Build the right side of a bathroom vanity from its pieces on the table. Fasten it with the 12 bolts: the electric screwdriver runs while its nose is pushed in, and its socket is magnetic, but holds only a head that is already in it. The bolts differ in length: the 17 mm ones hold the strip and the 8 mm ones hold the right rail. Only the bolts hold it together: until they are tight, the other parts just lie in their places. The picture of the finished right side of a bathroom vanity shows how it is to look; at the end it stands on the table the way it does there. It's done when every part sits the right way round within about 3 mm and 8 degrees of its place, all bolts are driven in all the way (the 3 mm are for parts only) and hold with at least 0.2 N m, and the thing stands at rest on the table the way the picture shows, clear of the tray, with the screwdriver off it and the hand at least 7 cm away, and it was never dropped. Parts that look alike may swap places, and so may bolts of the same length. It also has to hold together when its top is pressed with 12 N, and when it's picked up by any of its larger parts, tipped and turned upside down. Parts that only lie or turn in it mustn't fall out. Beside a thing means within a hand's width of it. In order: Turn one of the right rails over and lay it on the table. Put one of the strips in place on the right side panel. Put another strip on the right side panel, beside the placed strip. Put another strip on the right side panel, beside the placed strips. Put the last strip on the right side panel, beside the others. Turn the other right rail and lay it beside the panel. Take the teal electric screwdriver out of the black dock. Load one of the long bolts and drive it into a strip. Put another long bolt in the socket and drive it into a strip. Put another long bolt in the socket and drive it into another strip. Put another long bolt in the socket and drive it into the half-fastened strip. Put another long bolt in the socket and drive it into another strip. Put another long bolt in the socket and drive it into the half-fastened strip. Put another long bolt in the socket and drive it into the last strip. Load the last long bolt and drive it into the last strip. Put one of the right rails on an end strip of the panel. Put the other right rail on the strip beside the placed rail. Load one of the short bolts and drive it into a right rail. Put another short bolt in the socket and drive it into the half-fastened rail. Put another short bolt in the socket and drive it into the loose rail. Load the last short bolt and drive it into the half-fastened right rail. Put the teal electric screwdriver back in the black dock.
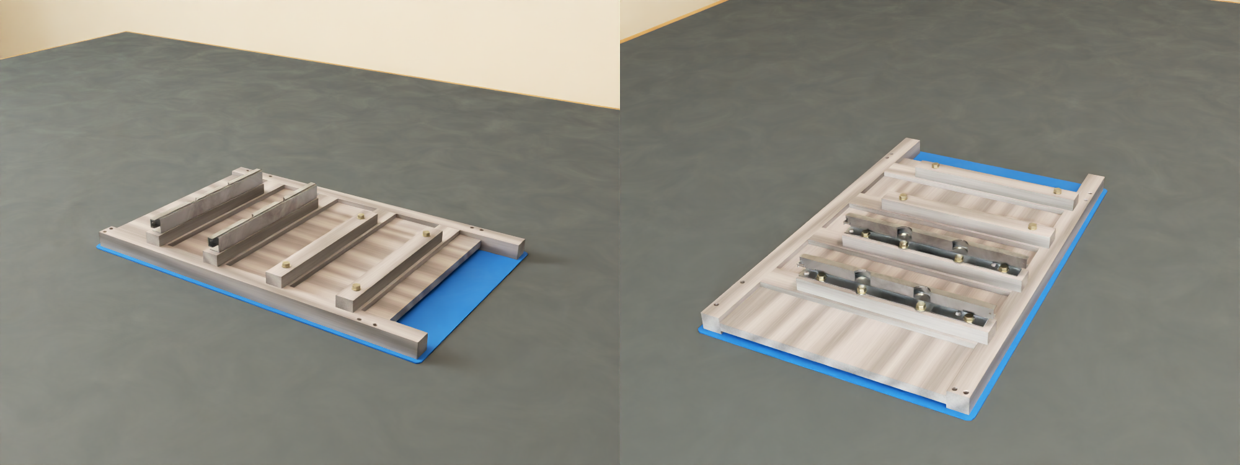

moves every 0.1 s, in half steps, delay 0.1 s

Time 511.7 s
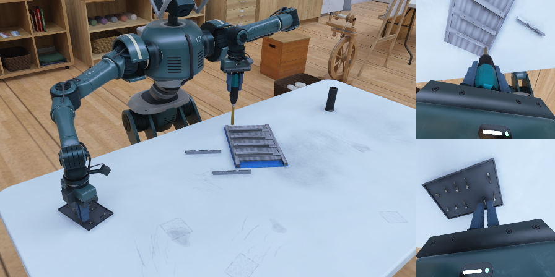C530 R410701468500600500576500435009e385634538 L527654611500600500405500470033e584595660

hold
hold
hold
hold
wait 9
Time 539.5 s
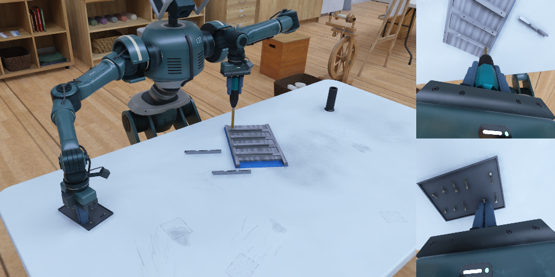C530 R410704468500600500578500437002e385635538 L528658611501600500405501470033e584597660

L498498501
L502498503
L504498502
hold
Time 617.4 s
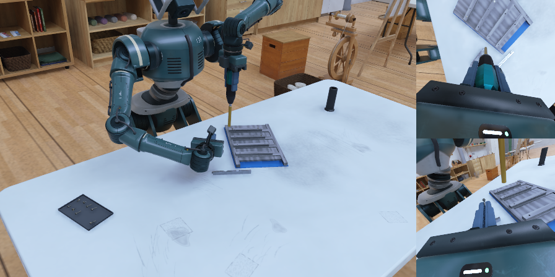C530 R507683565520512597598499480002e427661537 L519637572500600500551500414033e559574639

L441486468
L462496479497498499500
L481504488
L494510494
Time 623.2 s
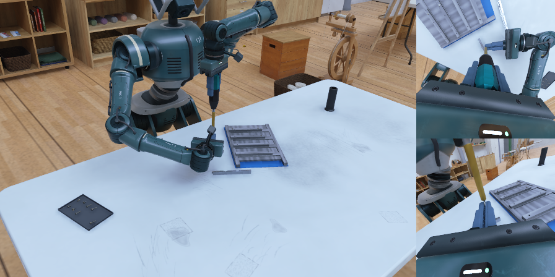C530 R507682565520512597598499480002e427661537 L505639566501600499440500420033e554584624

L498496501500538500500
L500496500501538502500
L501498502501538502500
L501498502501538502500e504504500
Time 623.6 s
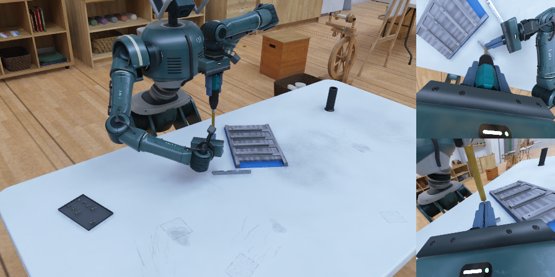C530 R507682565520512597598499480001e427661537 L505639566501600499422500437033e555585623

L501496502500538500500
L500496500500538500500
L500500500500538500500
L500500500500526500500
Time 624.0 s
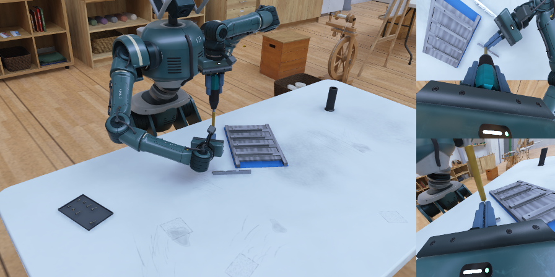C530 R507682565520512597598499480002e427661537 L506639567501600499408500462033e556587623

L500498500500506500500
L500496500500494500500
L500494500
hold
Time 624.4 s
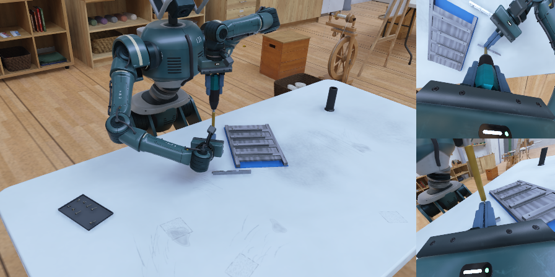C530 R507683565520512597598499480001e427661537 L506639566501600499404500471033e556588622

hold
hold
hold
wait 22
R500502500500500500514
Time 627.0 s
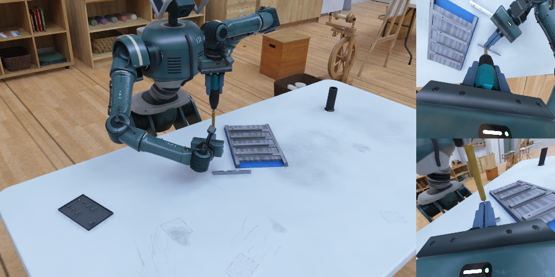C530 R507682565520512597598499480001e427661537 L506639566501600499405500470033e556588623

R500502500500500500508
hold
hold
hold
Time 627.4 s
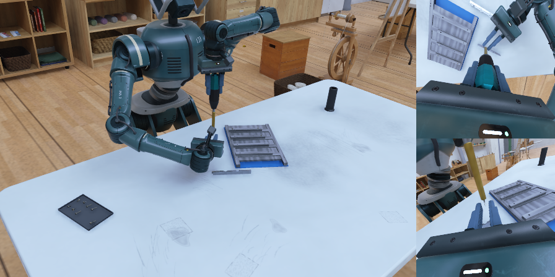C530 R507683565520512597598499480015e427661537 L506639566501600499405500470033e556588623

hold
hold
hold
R499498498
R497498490
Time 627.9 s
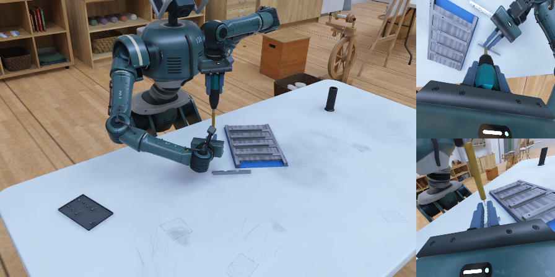C530 R507683565520512597598499480009e427661537 L506639566501600499405500470033e556588623

R495496480 L498496501
R491496470499502505500 L498494501
R487494466497502511500 L502494503
R478496467496502521500 L511498514
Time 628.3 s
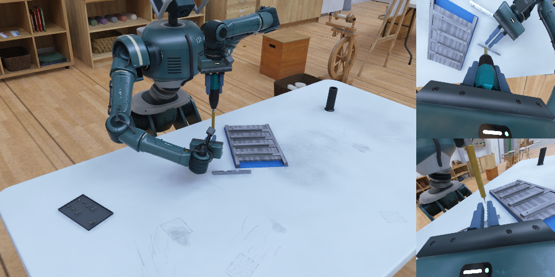C530 R506682561520513597598501479009e427660537 L506638567501600499405500470033e556587623

R469498472495504531500 L522504529
R466500474494506536500 L538514547
R464498475492508537500 L552522562e557506556
R464500475492508537500 L561526573
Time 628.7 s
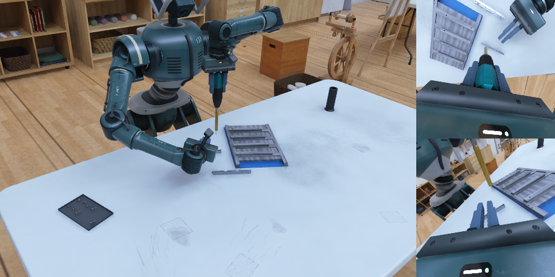C530 R500682555520520596595519476009e423656535 L510640572501600499405500470033e562588627

R464498475492510537500 L562524575
R464500475492510537500 L558524573
R466500474491510536500 L551522565e543514567
R465500472493512535500 L539520549
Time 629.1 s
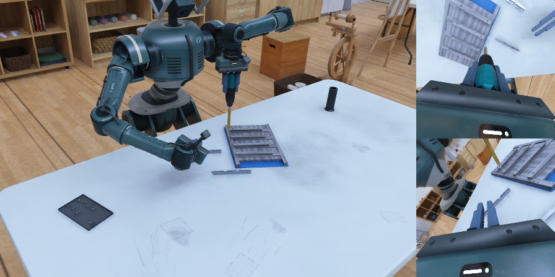C530 R492681549520531593584543468009e416650533 L523646588500600499405500470033e575591643

R463500473493514535500 L523518530
R463500473493514535500 L511522514
R465500472493514535500 L503522505
R465500472493514535500e477470497 L501516502
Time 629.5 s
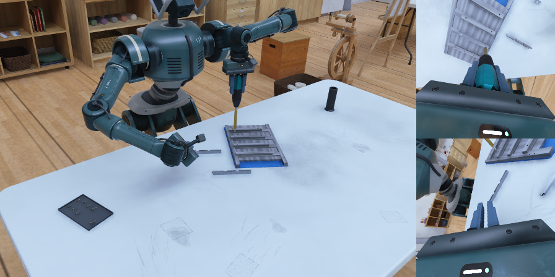C530 R485681544519541589567561457009e410645532 L529651595501600499405500470033e580594651

R465500472492516533500 L500512500
R465502472492518533500 L500506500
R462504472492518533500
R462500472492518533500
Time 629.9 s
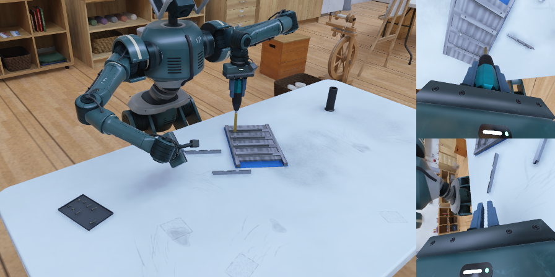C530 R476682537518552583541573445009e404639531 L529654595501600499405500470033e581596650

R462500472492520533500 L500498500
R465500472491520531500
R465504472491522531500
R465504472491522531500
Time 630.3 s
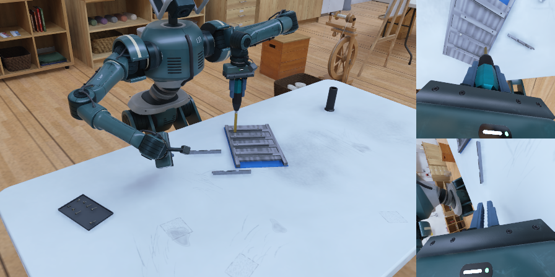C530 R468682531516561577514576437009e399635532 L529654595501600499405500470033e581596650

R463502473491522528500
R463502473491524528500
R462502472491524528500
R464504471491524528500
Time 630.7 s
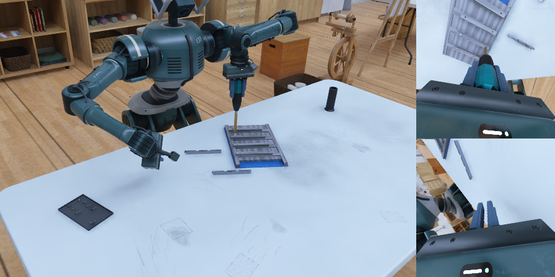C530 R461682526515569571489573432009e395633533 L529654595501600499405500470033e581596650

R464506471490526527500
R464506471490528527500
R462504472489526525500
R464504471489526525500
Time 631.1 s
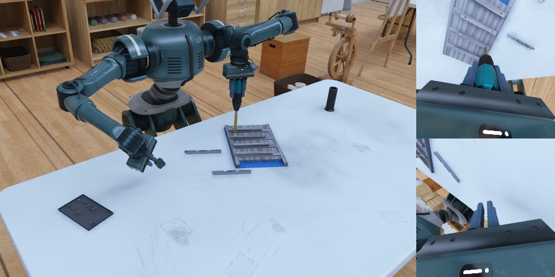C530 R454683520514576564462563433009e391631535 L529654595501600499405500470033e581596650

R465504472489528525500
R463506473488530523500
R463508473490530522500
R465506472490530522500
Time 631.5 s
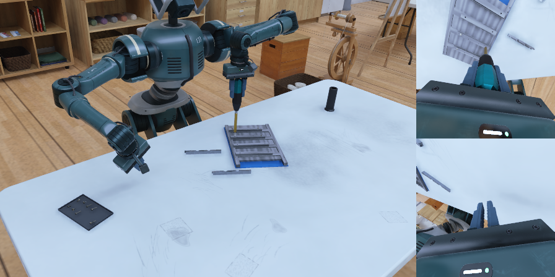C530 R446684514512583555438549439009e387629536 L529654595501600499405500470033e581596650

R466506471489530521500
R464506471488530519500
R463508469488532519500
R464508471488532519500
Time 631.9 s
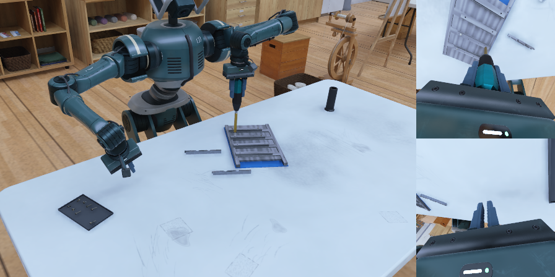C530 R438686507510588546419534452009e384628538 L529654595501600499405500470033e581596650

R464508471490532518500
R462506472489532516500
R464506471489534516500
R464506471488534514500
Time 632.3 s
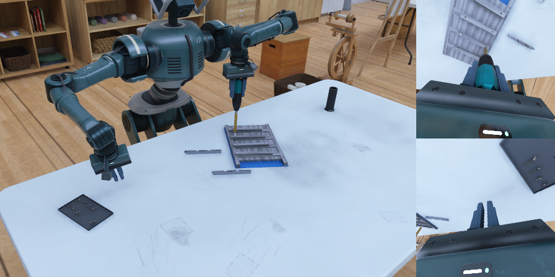C530 R430687501508593536406519471009e381627540 L529654595501600499405500470033e581596650

R465508470488534514500
R465508472488534514500
R465508472487534513500
R464506471486534511500
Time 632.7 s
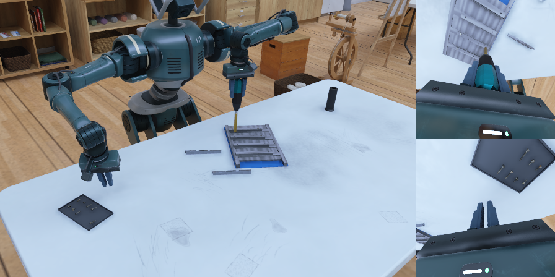C530 R423689495506596526400507495009e378627542 L529654595501600499405500470033e581596650

R464506471487534510500
R464510471487536510500
R464512471486536508500
R463510473486534508500
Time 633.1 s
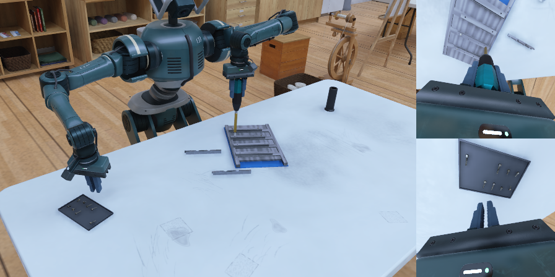C530 R414691488503599514403500524009e375627544 L529654595501600499405500470033e581596650

R462512472487534506500
R466524474487534506500
R469534476487530506500
R476536484490522503500
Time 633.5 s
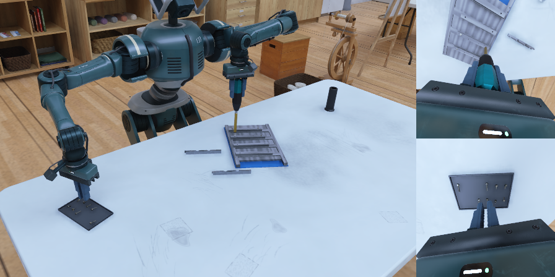C530 R407694482501600505411499545009e373627546 L529654595501600499405500470033e581596650

R483532487494516501500
R491522494
R498510497
hold
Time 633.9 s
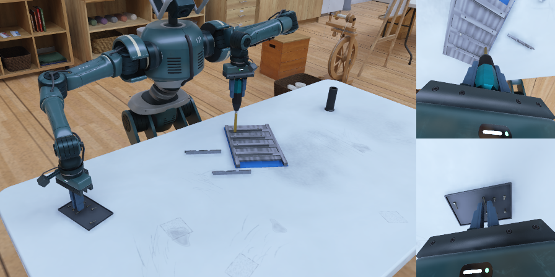C530 R404701479500600500417500556009e373628546 L529654595501600499405500470033e581596650

hold
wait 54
R503504501500502500500 L501500497
R504506502 L501502497
R501510502 L499504498
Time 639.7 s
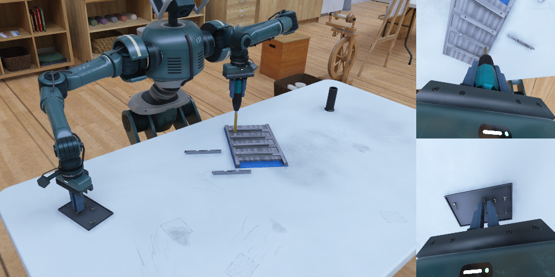C530 R404701479500600500417500556009e374628545 L529654595501600499405500470033e581596650

R498512501 L498506501
R500512500
R500508500
R500506500
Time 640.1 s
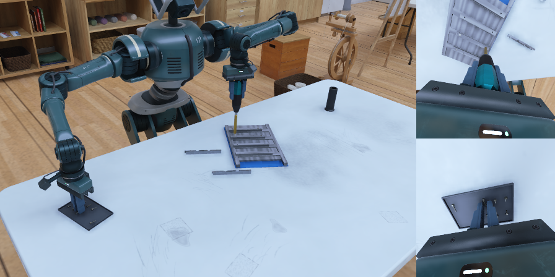C530 R404704480500600500418500557009e374628545 L529656595501600499405500470033e581596650

R500506500e502494499
hold
hold
R500504500
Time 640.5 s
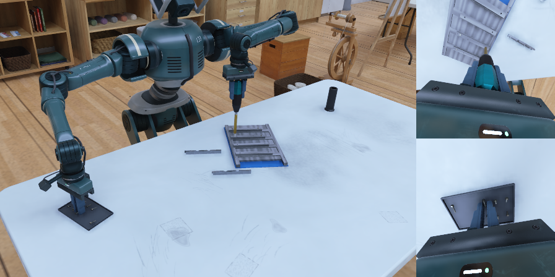C530 R404704480500600500418500557008e374628545 L529656595501600499405500470033e581596650

R500504500500500500491
hold
hold
hold
